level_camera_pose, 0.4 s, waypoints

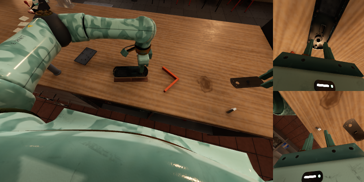R 489 296 178, -9 99 -14, 51 16 84, 37. L 26 418 337, -1 100 1, -11 -1 99, 33. Base. Camera 506, 0 91 41, 100 0 0
R622574294491599486551516584037 L507605334499600501489499599033 B500500500

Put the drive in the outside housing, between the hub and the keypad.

R622576293491599490562514577037 L505601335499600500489499599033
